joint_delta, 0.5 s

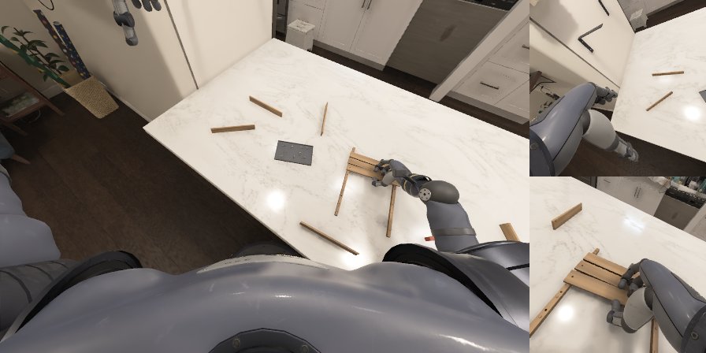R joints -28 35 23 116 43 -49 28, 415 -414 11, 22 31 -93, 91 -40 8, 11, tips 17 28 107, 17 65 108, 7 45 63, -10 43 56, -22 42 51. L joints 100 42 -52 111 77 -115 59, 477 187 464, 0 0 -100, -100 0 0, 96, tips 15 12 123, 21 -106 124, 4 -106 125, -13 -107 122, -28 -104 102. Torso joints 663. Base. Camera 114 -2 595, 47 -1 -89, -2 -100 0

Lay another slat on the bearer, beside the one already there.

R500498497496499505497489t500506498i501493498m500500500r499500501l501500500 B500500500
